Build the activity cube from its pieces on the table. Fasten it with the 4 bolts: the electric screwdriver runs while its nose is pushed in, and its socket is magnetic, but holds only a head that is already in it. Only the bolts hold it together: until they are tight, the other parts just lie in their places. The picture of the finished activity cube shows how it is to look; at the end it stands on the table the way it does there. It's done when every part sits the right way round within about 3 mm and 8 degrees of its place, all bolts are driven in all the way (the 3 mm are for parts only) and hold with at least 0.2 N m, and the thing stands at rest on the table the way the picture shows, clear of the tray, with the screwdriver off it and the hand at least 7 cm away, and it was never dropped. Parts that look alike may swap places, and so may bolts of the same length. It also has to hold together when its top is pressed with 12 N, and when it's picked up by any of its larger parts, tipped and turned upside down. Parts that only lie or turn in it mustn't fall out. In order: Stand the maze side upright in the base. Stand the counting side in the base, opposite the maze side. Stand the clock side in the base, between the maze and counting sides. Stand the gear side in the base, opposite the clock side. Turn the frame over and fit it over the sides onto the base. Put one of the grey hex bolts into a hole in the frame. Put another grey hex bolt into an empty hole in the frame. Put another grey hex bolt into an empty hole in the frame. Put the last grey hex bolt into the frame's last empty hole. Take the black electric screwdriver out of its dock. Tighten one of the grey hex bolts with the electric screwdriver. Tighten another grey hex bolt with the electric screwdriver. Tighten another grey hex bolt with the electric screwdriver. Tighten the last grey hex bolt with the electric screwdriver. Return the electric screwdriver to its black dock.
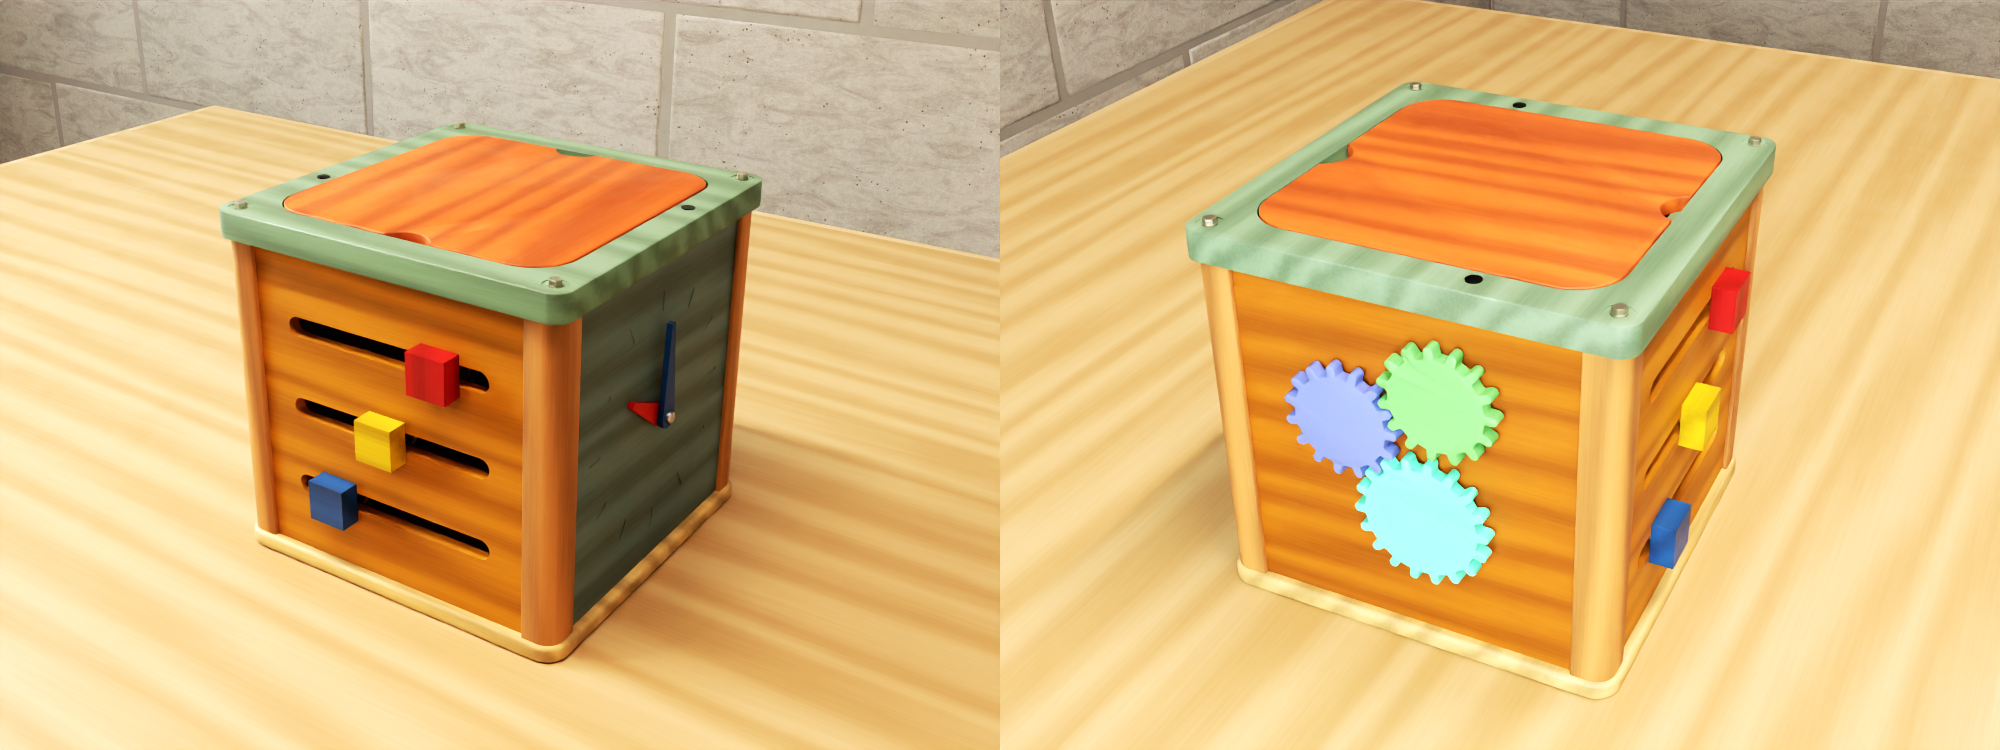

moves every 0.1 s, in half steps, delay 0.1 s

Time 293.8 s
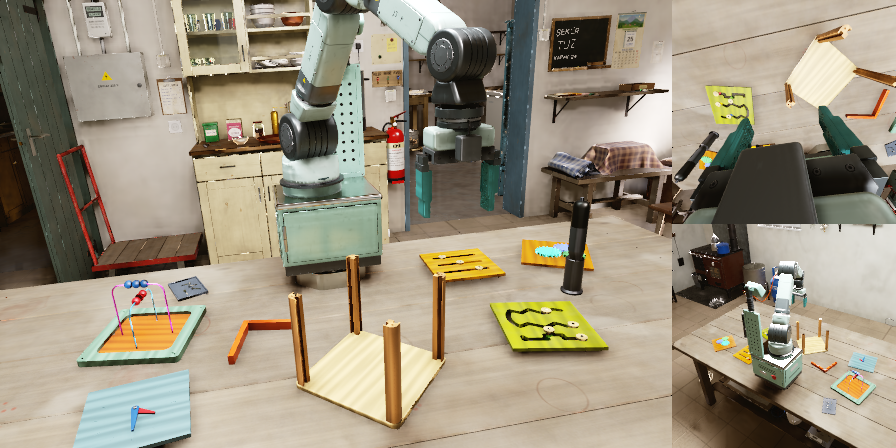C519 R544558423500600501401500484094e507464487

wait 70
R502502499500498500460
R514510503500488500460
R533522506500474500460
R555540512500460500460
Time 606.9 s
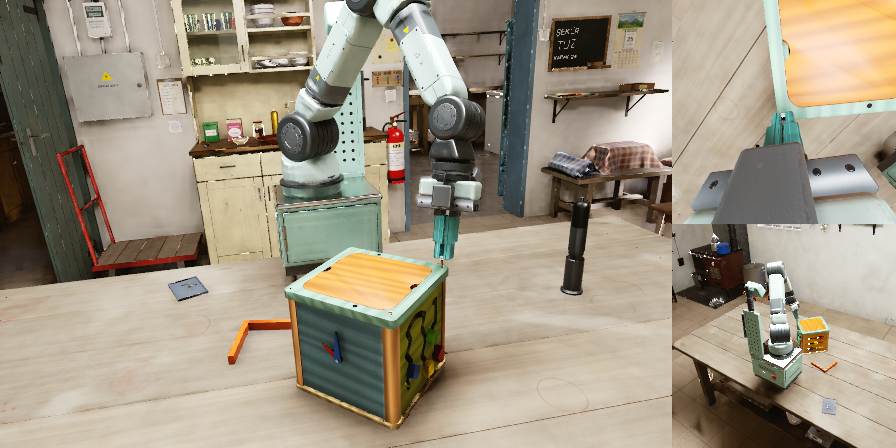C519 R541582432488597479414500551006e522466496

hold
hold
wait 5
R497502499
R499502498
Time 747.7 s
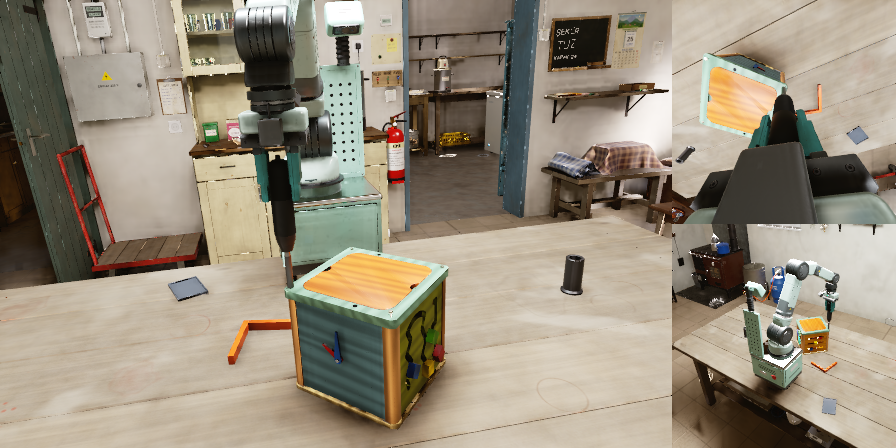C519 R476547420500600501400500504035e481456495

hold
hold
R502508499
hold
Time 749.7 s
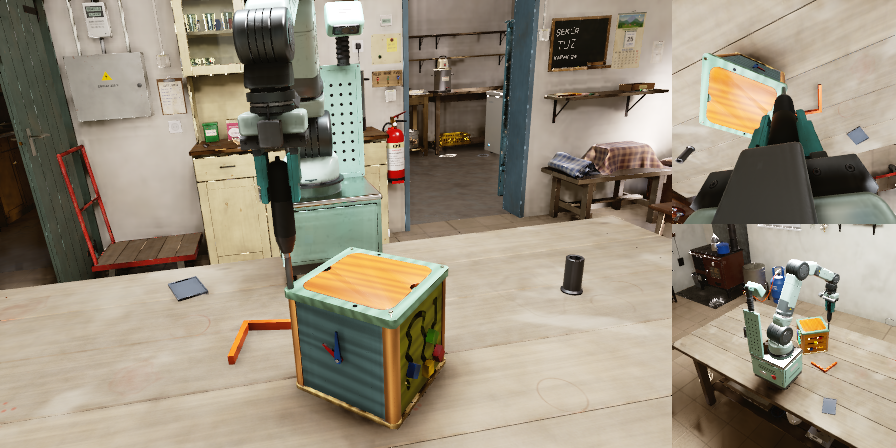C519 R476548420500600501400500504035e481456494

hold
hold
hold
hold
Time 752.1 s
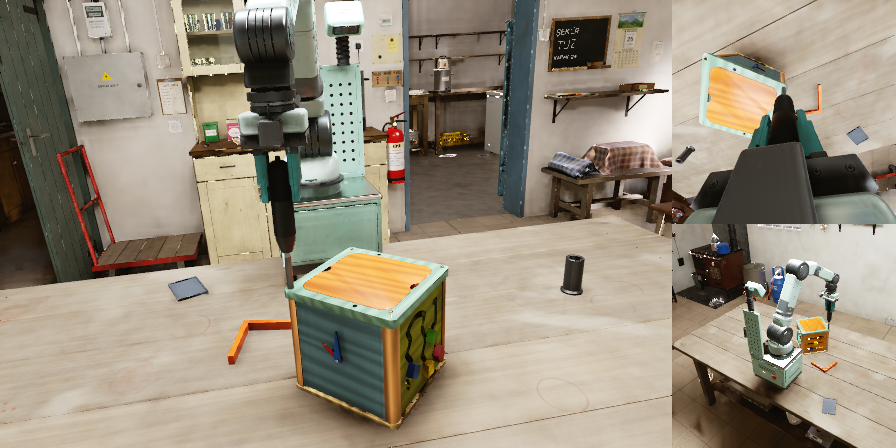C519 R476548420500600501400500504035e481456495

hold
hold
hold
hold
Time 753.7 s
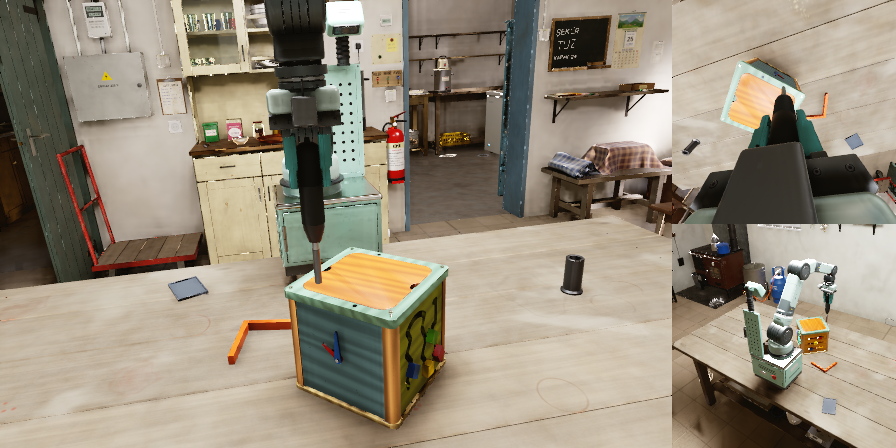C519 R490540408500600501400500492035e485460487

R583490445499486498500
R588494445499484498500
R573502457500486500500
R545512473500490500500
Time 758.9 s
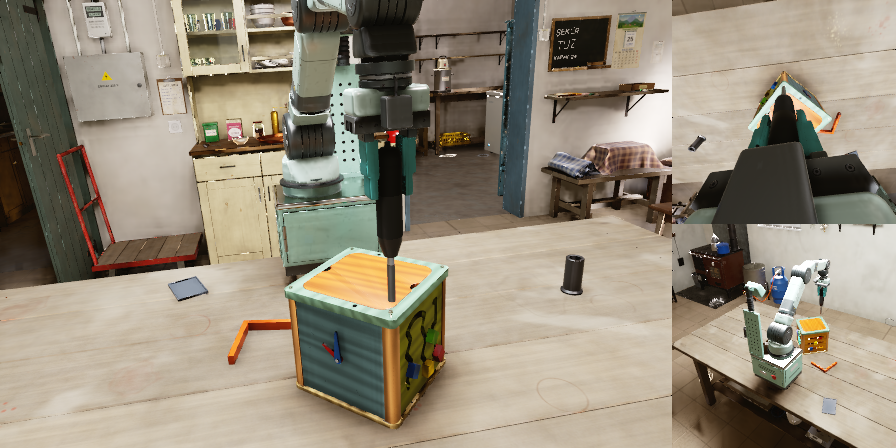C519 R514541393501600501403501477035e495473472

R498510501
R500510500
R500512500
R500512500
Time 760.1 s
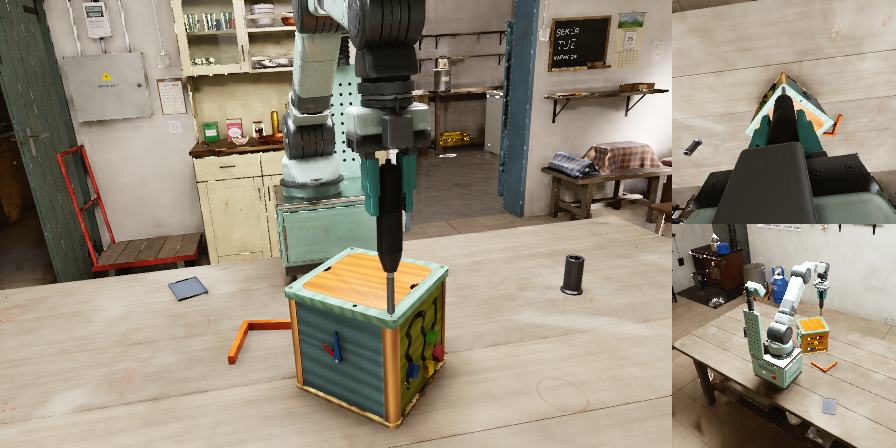C519 R514546393500600501403500477035e495473471

R500510500
hold
hold
R498510501
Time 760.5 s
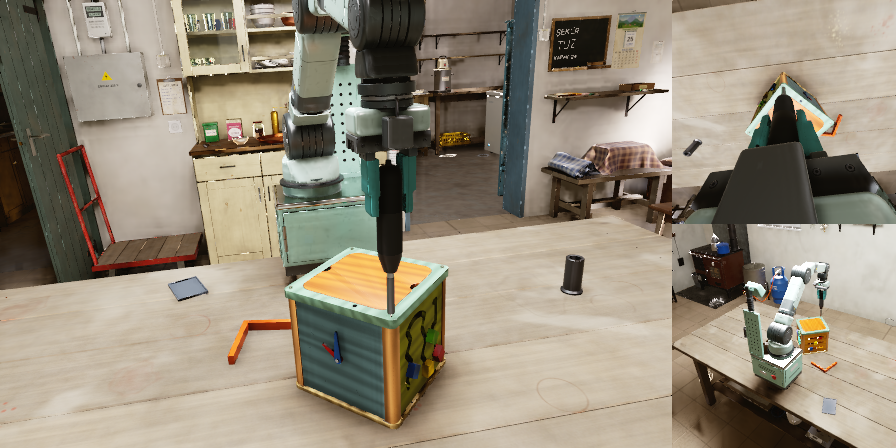C519 R514546393500600501403500477035e495473471

hold
R500510500
R500510500
hold
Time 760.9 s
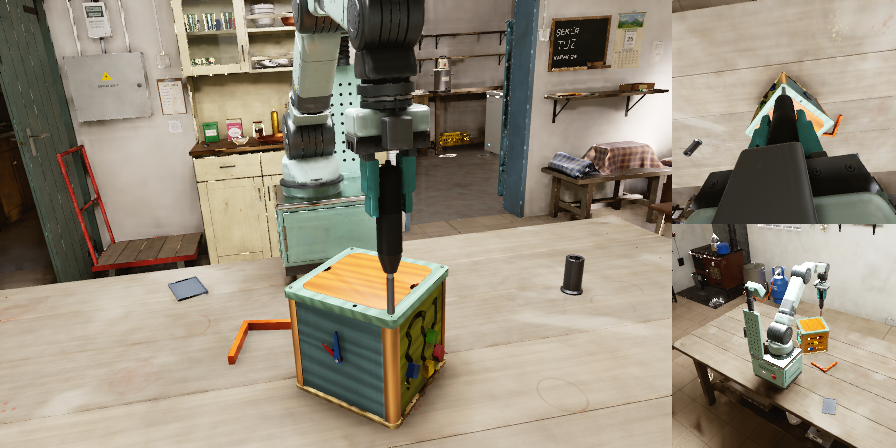C519 R514547393500600501403500477035e495473471

hold
hold
R500510500
hold
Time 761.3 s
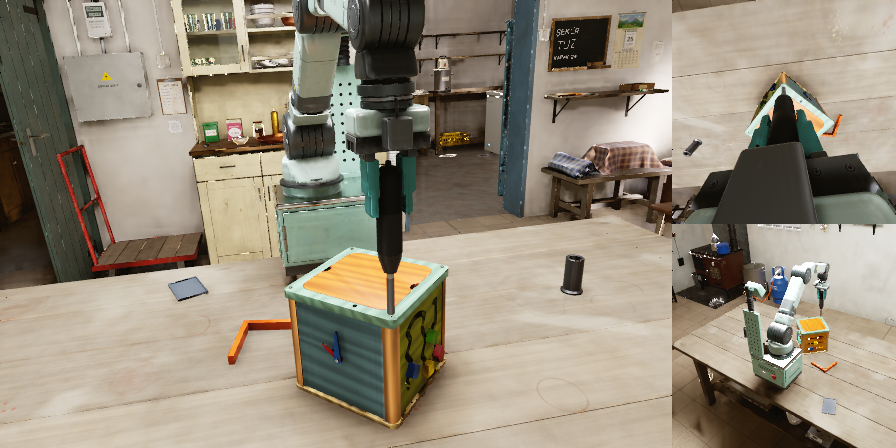C519 R514547393500600501403500477035e495473471

hold
R500510500
hold
hold
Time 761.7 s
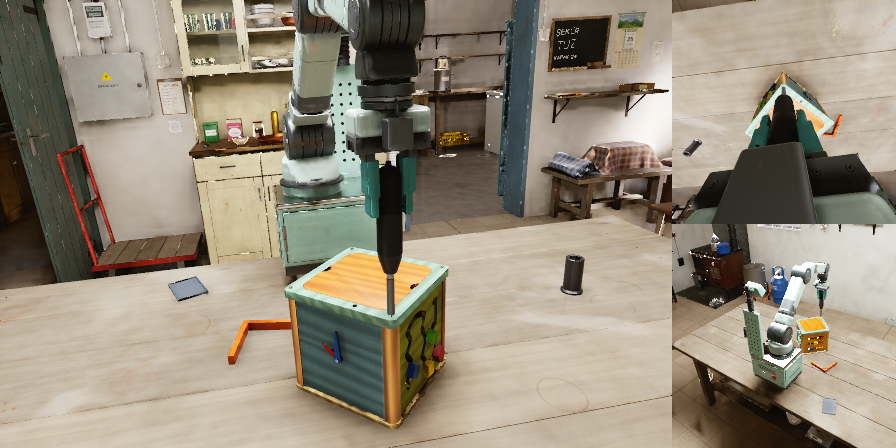C519 R514547393500600501403500477035e495473471

hold
hold
hold
R500510500
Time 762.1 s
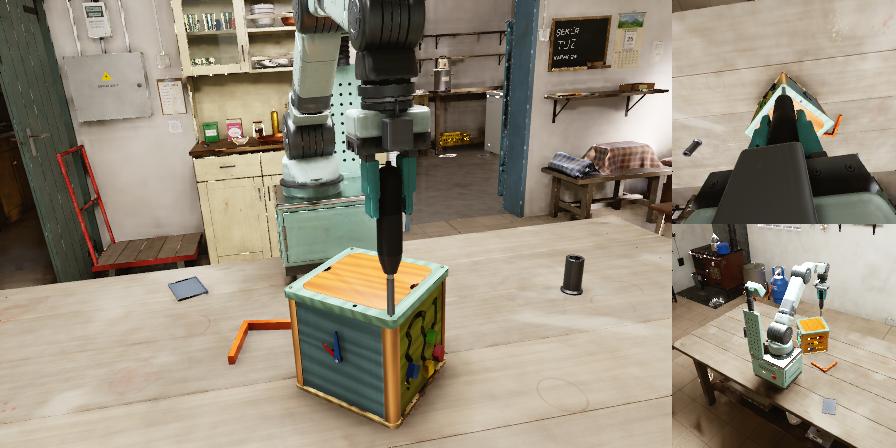C519 R514547393500600501403500477035e495473471

hold
hold
R498510501
hold
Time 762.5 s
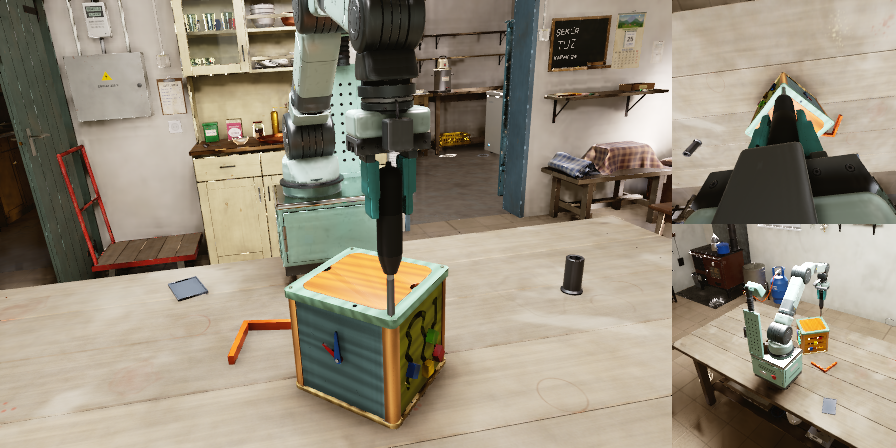C519 R514547393500600501403500477035e495473471

R500510500
R500510500
hold
hold
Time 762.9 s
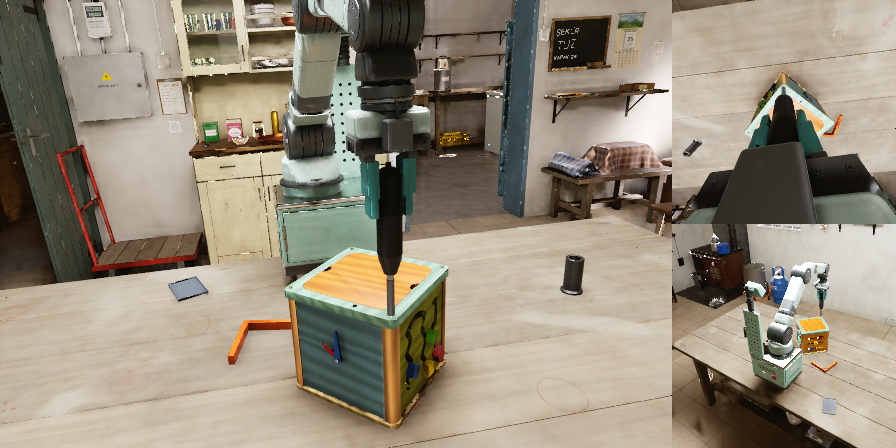C519 R514547393500600501403500477035e495473471

R500512500
hold
R500510500
hold
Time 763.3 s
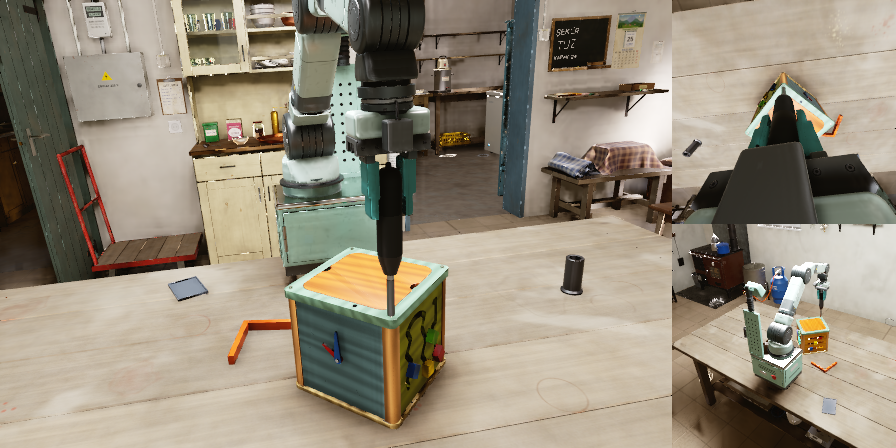C519 R514547393500600501403500477035e495473471

hold
hold
hold
hold
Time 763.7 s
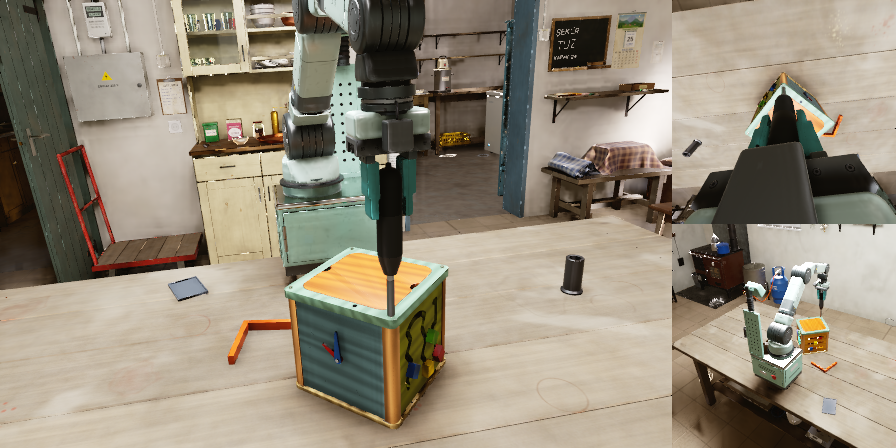C519 R514547393500600501403500477035e495473471

hold
hold
R500510500
hold
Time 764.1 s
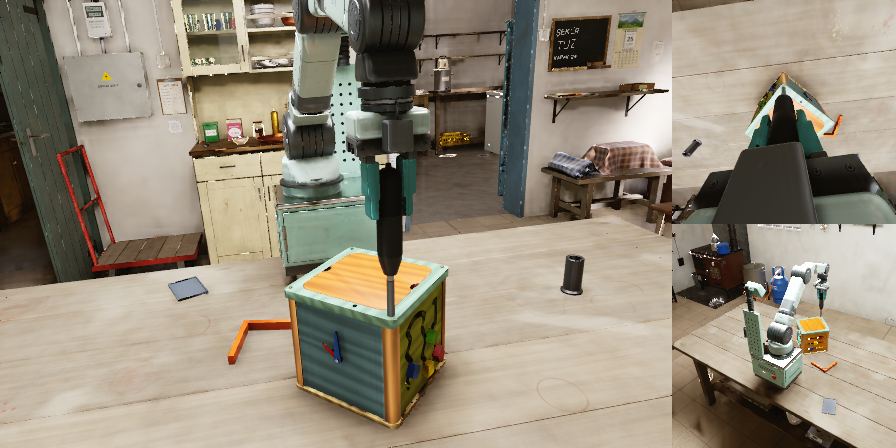C519 R514547393500600501403500477035e495473471

R500510500
hold
R500510500
hold
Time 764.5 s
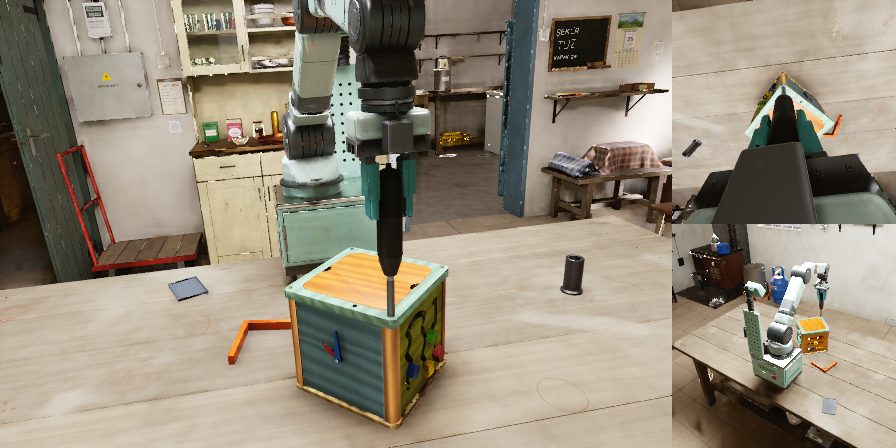C519 R514548393500600501403500477035e495473471

hold
R500510500
hold
hold
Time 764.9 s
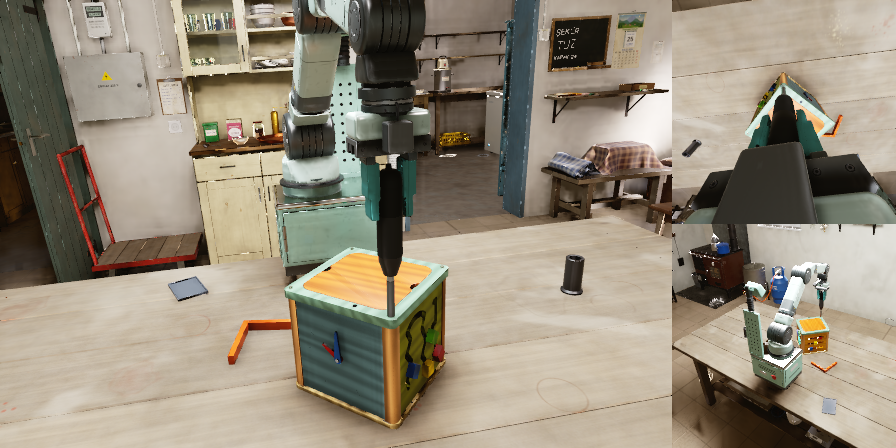C519 R514548393500600501403500477035e495474471

hold
R500510500
hold
hold
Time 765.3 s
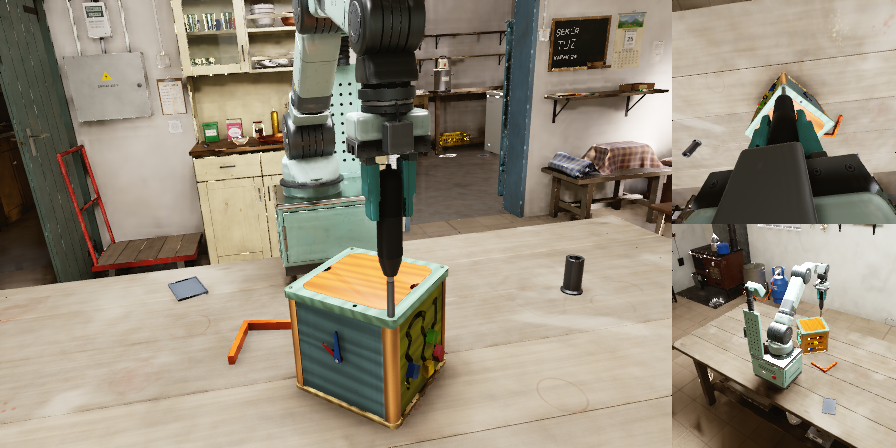C519 R514548393500600501403500477035e495474471

R498510501
hold
hold
R500510500
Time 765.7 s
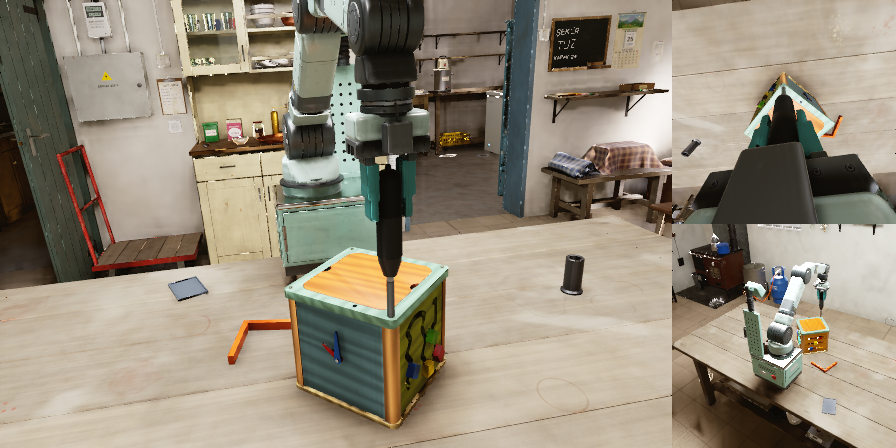C519 R514548393500600501403500476035e495473471

R500510500500500500500
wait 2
R500508500
R500500500
R501492502
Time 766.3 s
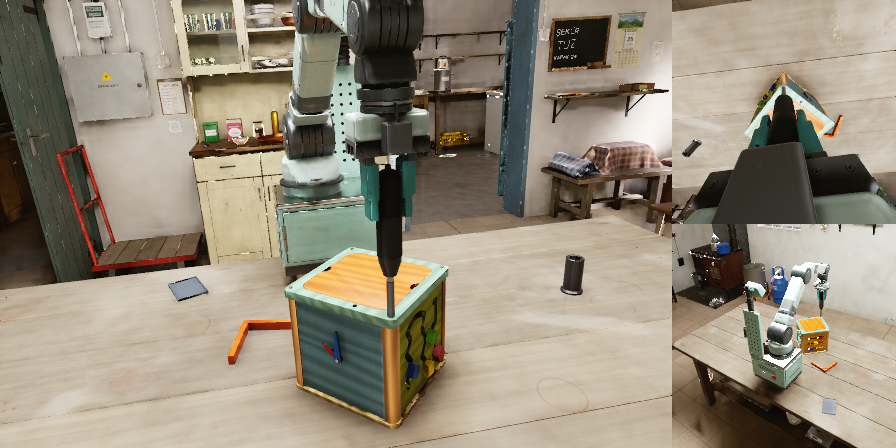C519 R514548393500600501403500477035e495473471

hold
hold
hold
hold
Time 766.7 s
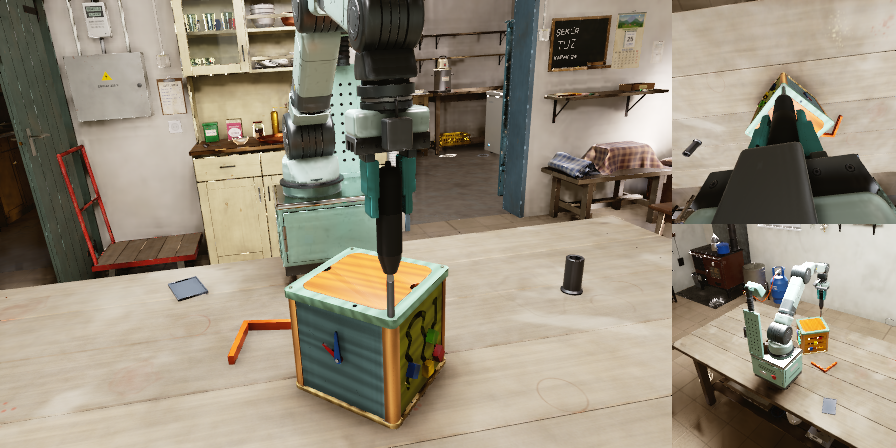C519 R514547393500600500403500477035e495473472

hold
R500502500
R500506500
R500508500
hold
R500508500
hold
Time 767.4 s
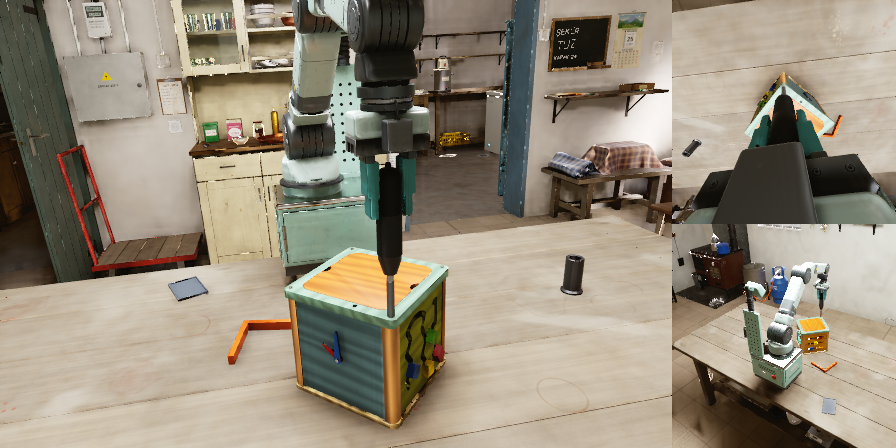C519 R514547393500600501403500476035e495473471

R500508500
R500508500
hold
R500510500
hold
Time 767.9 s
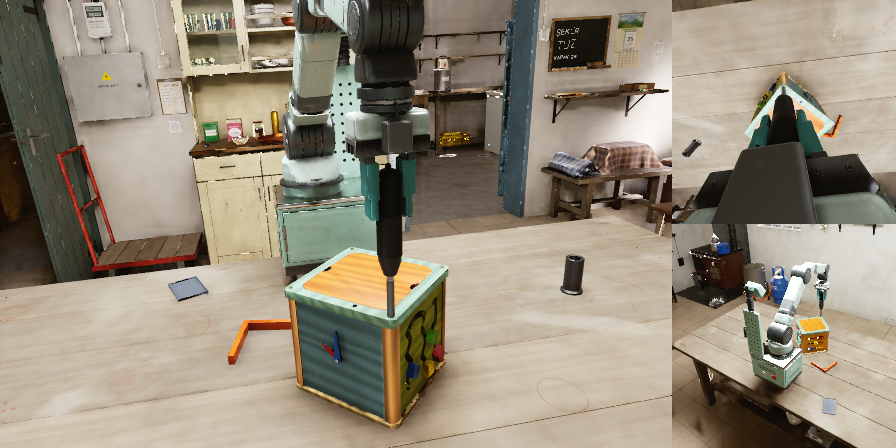C519 R514548393500600501403500477035e495473471

hold
hold
hold
hold
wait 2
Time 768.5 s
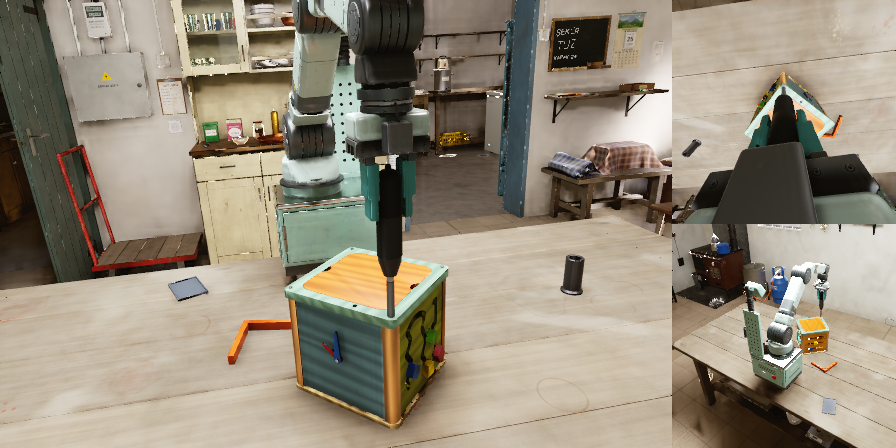C519 R514548393500600501403500477035e495473471

hold
hold
hold
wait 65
R501504502
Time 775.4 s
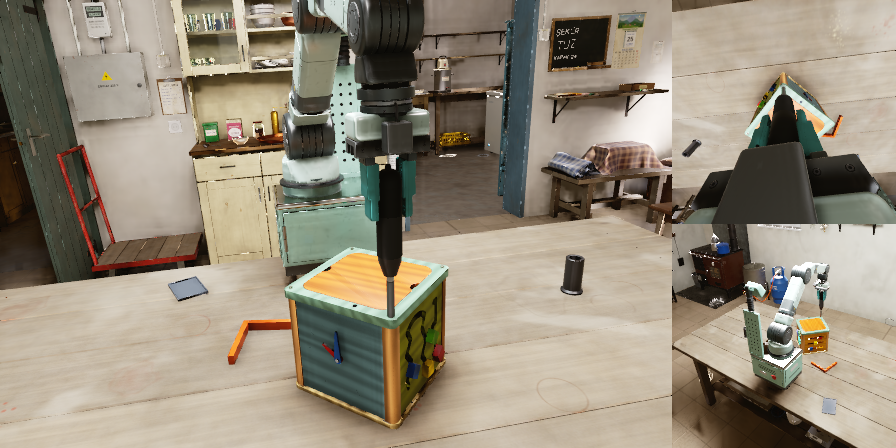C519 R514548393500600501403500477035e495473471

R501490502
R508478503500496500500
R526478507500490500500
R549482510502486499500
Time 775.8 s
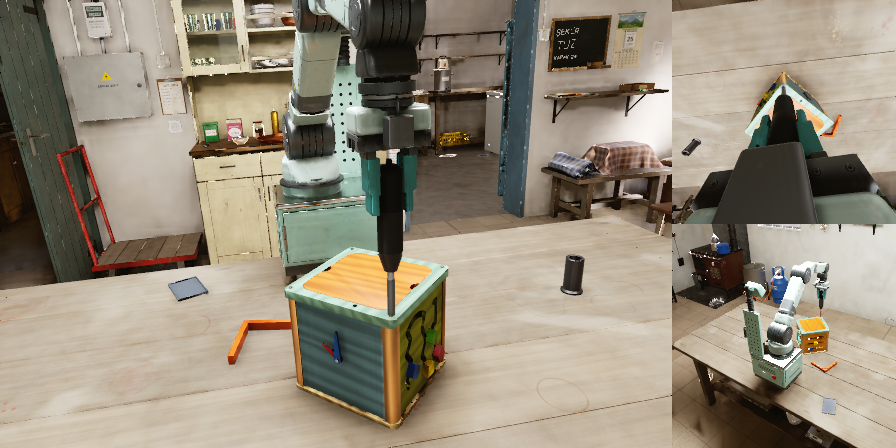C519 R515545394500600501403500475035e495473472

R565494512500484500500
R580502517500482500500
R591506523500480500500
R601508530500478500500
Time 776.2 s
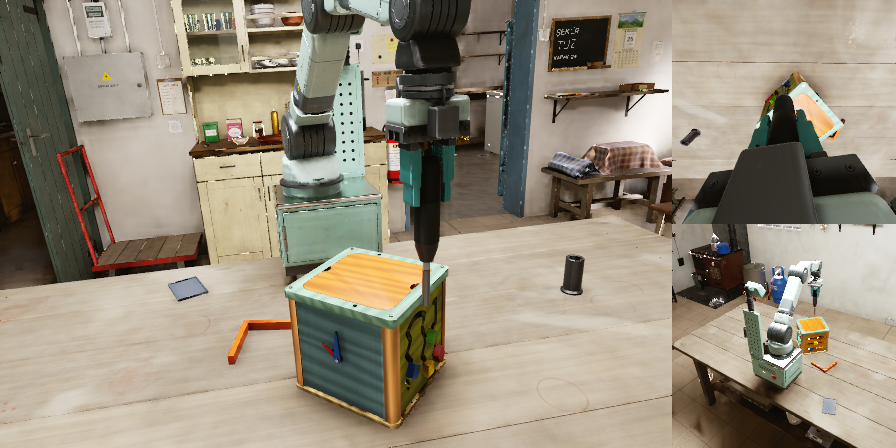C519 R527545396500600501406500465035e500474472

R603508536499478498500
R598510538499482498500
R599512542500482500500
R594512546500482500500
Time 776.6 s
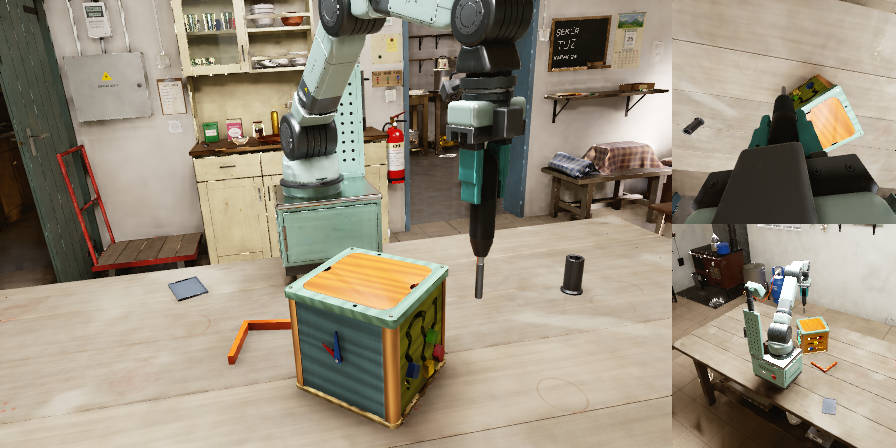C519 R550547404500600501413500450035e509475474

R596512550500480500500
R590512552500482500500
R590512556500482500500
R588512557499482498500
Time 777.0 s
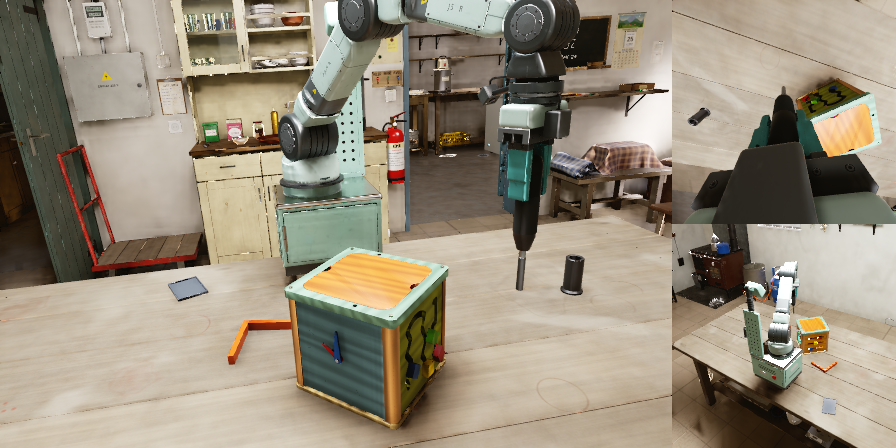C519 R569550415499600501421500439035e518477477

R588512563499482498500
R585512567500482500500
R583512572500482500500
R577514572500482500500
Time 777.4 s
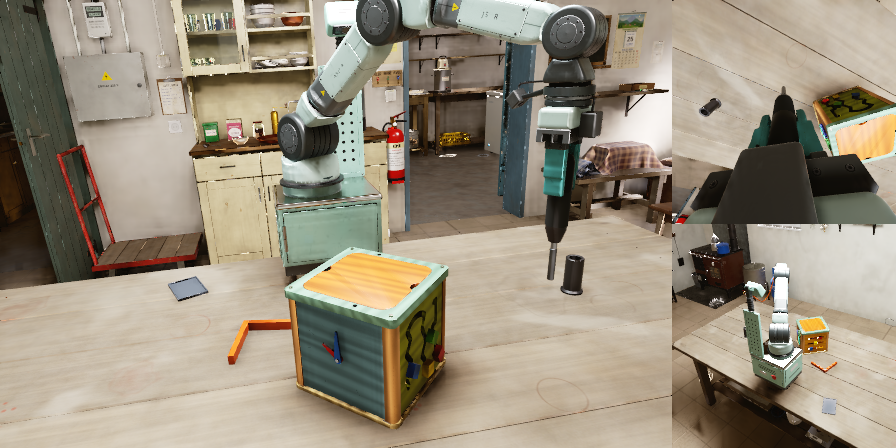C519 R587553428500600500430500429035e526479481

R576516575502482499500
R578516581502482499500
R571514579500484500500
R570514582499482498500
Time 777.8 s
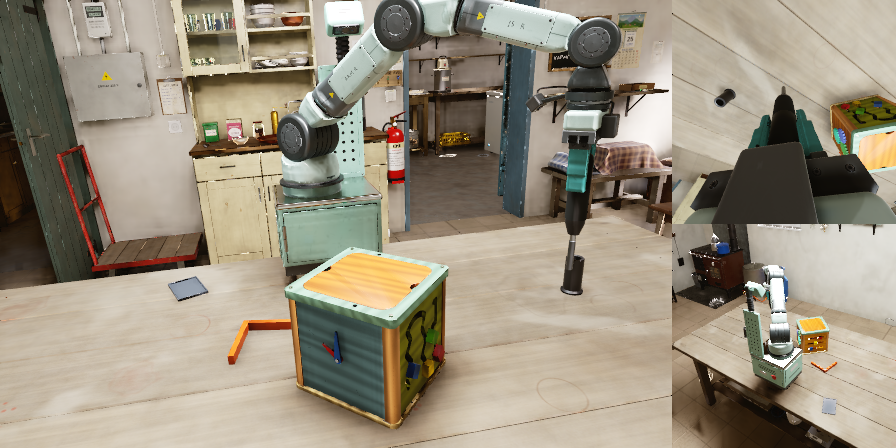C519 R603557444500600501439500420035e535482486

R564514584500482500500
R564514588500482500500
R558518591500482500500
R555520592500480500500
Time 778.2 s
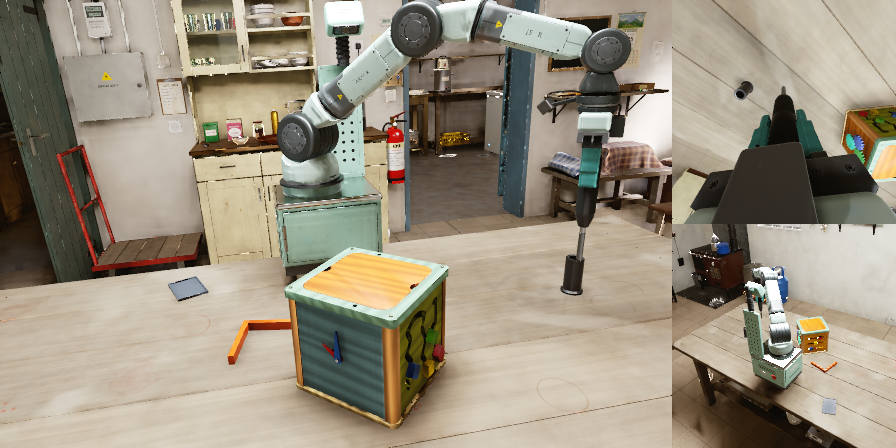C519 R617561462500600500450500413035e542485493

R554518595500480500500
R548518593499480498500
R544524592501478497500
R534526579500480500500
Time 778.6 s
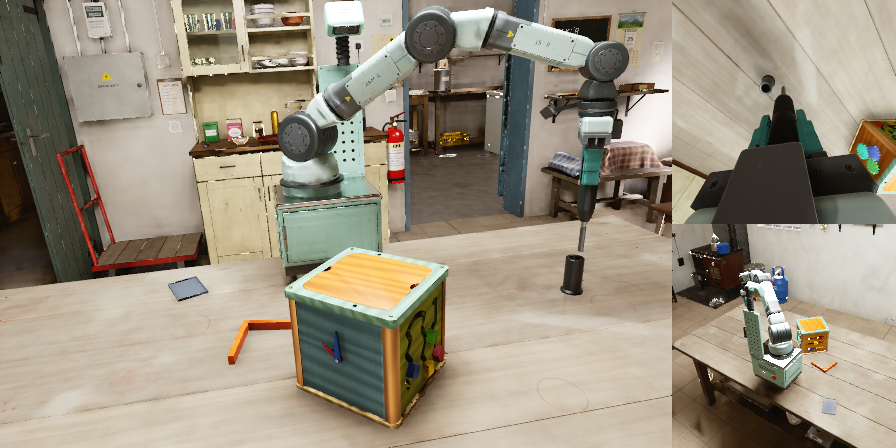C519 R627565482500600500463500407035e549488501

R523530556500486500500
R510528530500490500500
R502516510
hold
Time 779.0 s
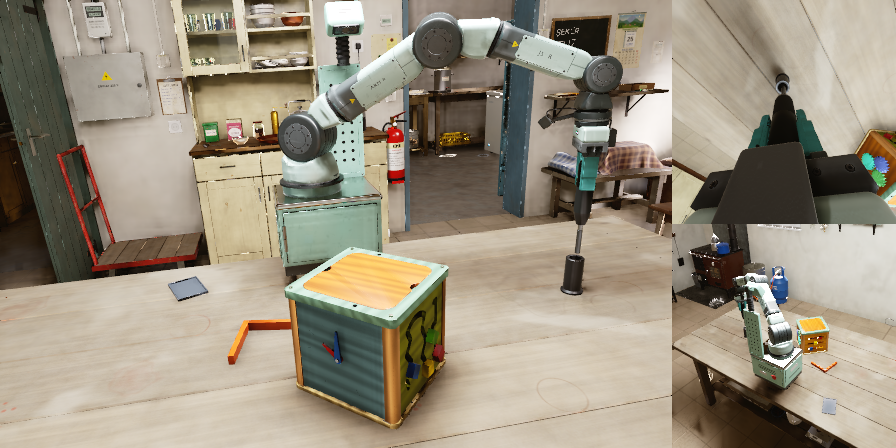C519 R631572492500600500473500404035e553491506

R500498500
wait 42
R500508500
R498524501
R496540502
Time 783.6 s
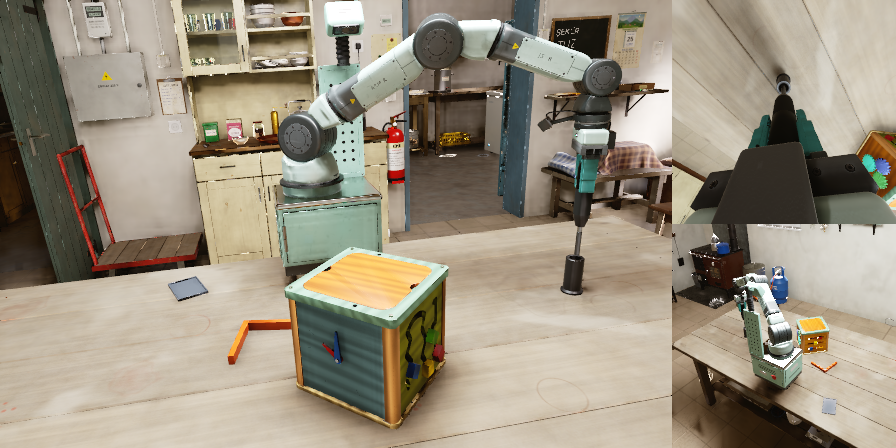C519 R631573492500600500473500404035e554491506

R496552502
R498558501
R499560503
R499554503
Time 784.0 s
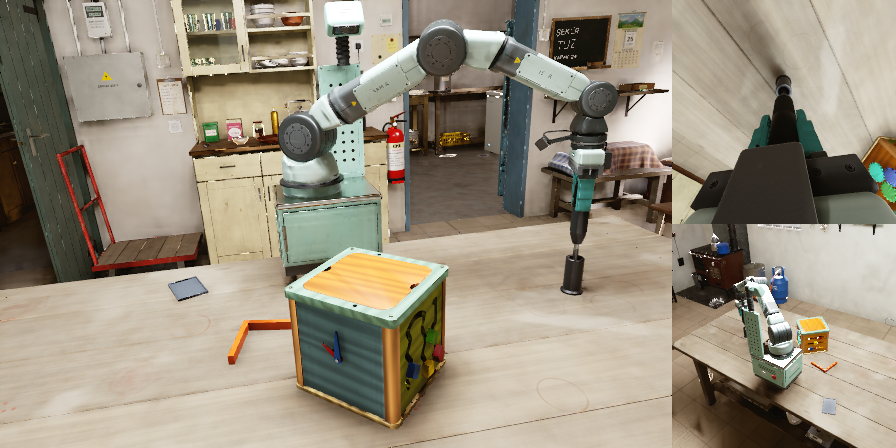C519 R631584492500600500473500404035e555494505

R500544500
R500532500
R500522500
R500512500
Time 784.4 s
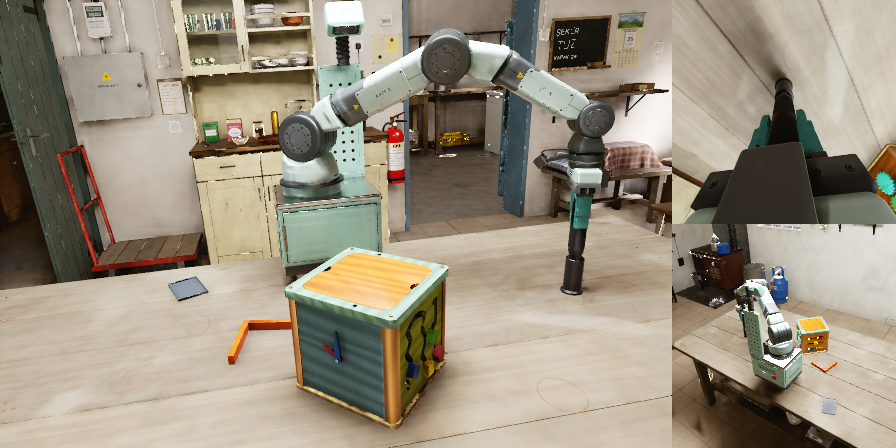C519 R631593492500600500473500404035e558499505

hold
R499502503501500502500
hold
hold
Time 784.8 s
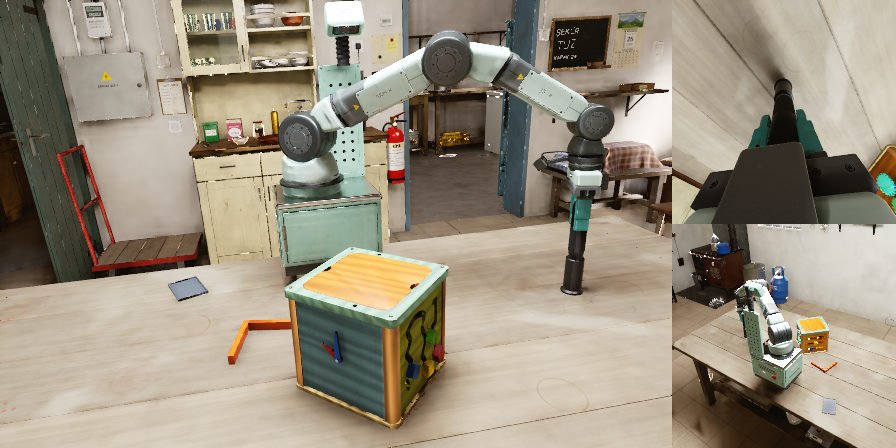C519 R631594492500600499473499404035e558499505

R499504503501500502525
hold
hold
hold
hold
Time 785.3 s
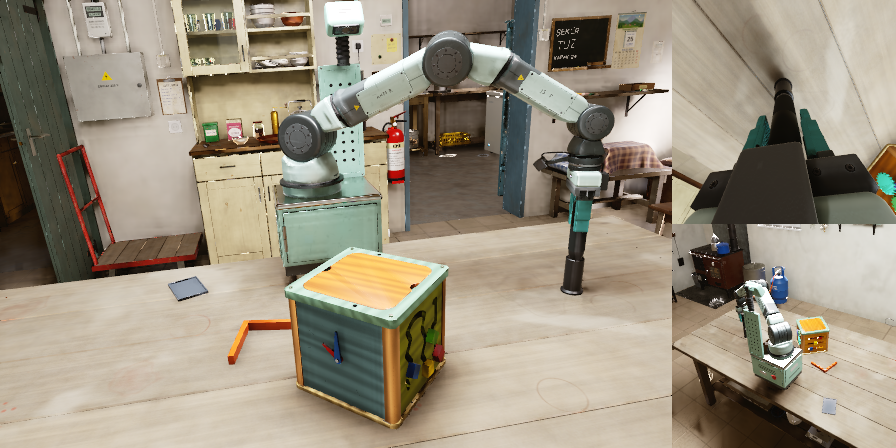C519 R631595493499600499473499404052e559500505

hold
R500496500
R500478500
R500454500
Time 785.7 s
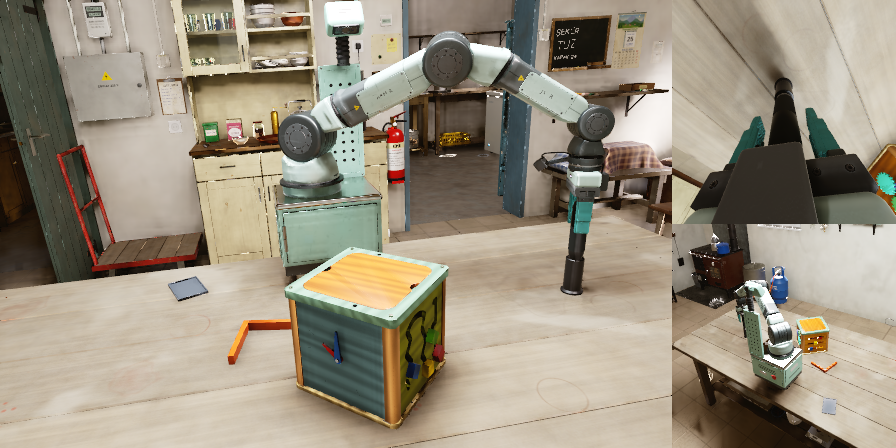C519 R631595493499600499473499404060e558500505

R501424497
R500404496
R501398497
R501402502
